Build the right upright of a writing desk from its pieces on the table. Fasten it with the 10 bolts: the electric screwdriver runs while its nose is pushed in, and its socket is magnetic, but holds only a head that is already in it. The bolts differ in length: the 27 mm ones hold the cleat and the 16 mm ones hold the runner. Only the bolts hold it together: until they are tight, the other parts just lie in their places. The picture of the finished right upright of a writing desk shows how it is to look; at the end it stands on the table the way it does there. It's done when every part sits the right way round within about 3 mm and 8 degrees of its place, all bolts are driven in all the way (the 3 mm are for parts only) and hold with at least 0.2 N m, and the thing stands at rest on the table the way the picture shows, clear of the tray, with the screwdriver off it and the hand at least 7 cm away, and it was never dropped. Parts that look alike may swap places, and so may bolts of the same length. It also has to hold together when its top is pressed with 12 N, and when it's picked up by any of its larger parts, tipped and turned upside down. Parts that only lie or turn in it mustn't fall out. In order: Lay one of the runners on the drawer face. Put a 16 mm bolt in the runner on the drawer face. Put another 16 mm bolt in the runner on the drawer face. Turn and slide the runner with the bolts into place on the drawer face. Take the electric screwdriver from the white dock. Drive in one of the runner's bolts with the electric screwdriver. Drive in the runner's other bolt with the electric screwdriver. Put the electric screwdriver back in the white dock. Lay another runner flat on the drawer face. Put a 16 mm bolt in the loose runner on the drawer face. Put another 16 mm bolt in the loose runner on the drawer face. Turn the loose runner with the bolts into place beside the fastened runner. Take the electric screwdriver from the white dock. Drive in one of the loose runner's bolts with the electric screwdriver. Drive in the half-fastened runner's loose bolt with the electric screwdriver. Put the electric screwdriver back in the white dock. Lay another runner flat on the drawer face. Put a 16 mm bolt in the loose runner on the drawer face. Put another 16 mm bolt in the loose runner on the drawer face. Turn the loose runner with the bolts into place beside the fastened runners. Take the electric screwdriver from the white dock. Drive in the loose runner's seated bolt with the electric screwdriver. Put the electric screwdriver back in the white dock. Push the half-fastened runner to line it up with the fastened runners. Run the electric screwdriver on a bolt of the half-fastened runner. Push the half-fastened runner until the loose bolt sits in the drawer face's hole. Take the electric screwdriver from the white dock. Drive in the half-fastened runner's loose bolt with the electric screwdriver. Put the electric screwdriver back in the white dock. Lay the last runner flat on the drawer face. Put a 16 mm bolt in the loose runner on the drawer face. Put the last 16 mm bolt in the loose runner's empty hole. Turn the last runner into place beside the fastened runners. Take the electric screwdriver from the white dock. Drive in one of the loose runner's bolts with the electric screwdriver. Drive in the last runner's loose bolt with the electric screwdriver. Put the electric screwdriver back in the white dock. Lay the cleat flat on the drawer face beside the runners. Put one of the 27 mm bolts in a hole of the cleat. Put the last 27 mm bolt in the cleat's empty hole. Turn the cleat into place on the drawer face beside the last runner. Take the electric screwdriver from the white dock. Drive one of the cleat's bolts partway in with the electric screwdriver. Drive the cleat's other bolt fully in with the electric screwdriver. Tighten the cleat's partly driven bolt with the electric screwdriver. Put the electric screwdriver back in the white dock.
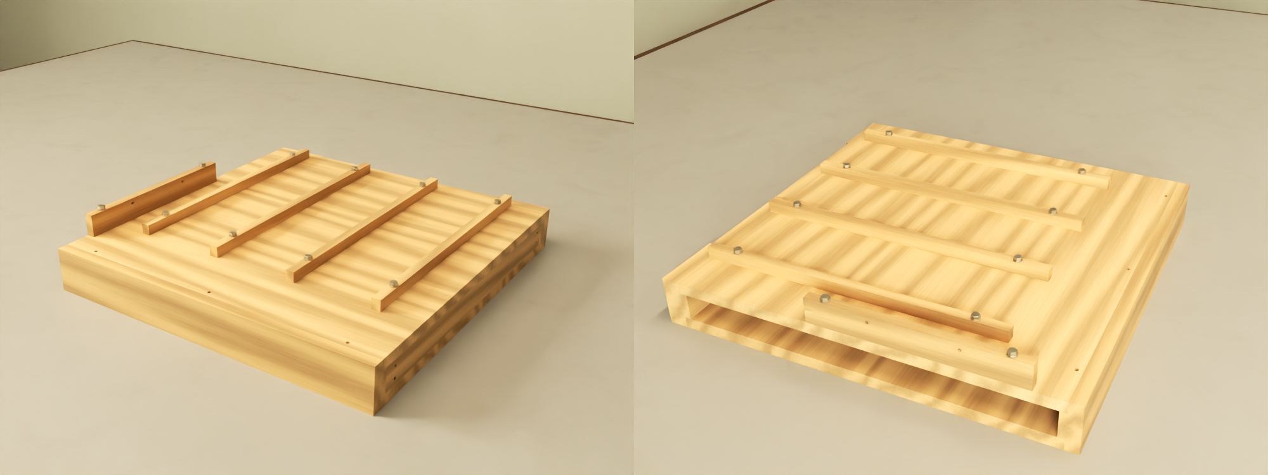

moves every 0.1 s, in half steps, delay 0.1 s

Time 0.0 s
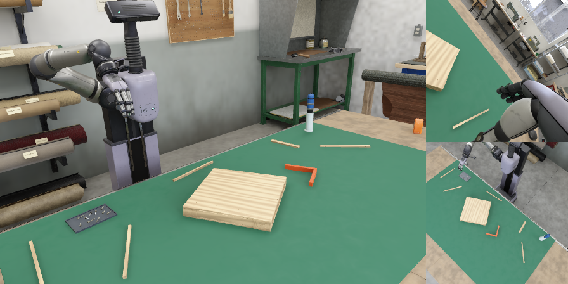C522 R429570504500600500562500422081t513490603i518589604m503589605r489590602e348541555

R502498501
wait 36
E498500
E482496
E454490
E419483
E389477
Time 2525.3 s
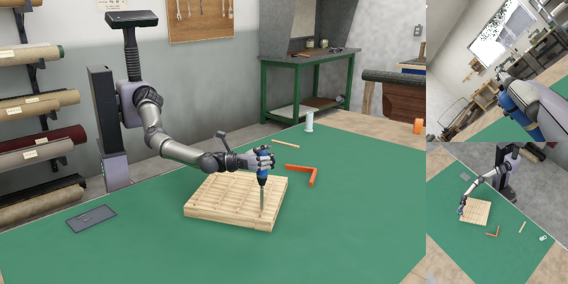C522 R543604487591488540540497409000t556579567i518548579m504542577r490547576e443610545

Ri501498498
R497496500
R497498500
R499498502
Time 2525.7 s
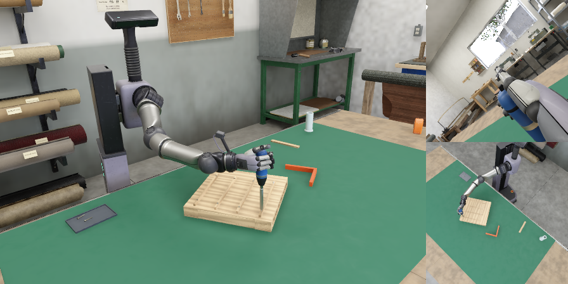C522 R543604487591488540540497409000t556579567i519548579m504542577r490547576e442610545

hold
R500498503
hold
hold
R500498503
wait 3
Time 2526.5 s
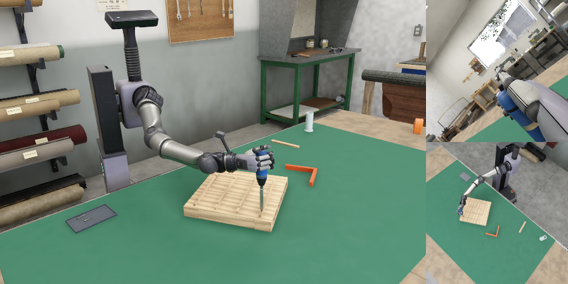C522 R543604486591488540540497409000t556579567i519548579m504542577r490547576e443610545

Re495482493
hold
R500502503
R500504503
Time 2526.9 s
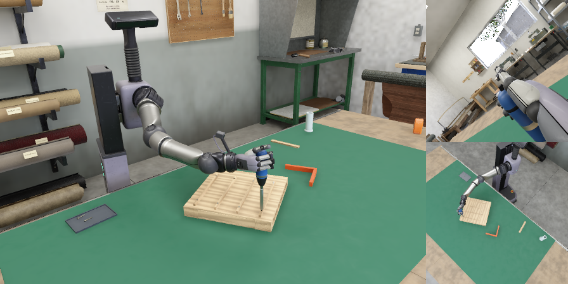C522 R543604486591488541540497409000t556579567i519548579m504542577r490547576e442608544

hold
hold
hold
hold
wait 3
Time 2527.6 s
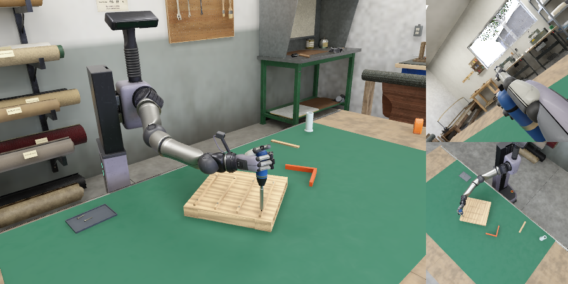C522 R543604487591488541541497409000t556579567i519548579m504542577r490547576e443608544

hold
R499504502
hold
R499506502
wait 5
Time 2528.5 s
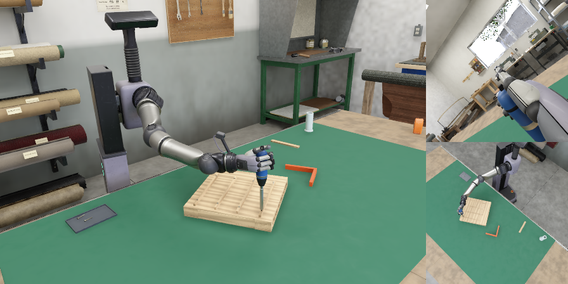C522 R543604487591489541541497409000t556579567i519548579m504542577r490547576e443608544

hold
hold
hold
hold
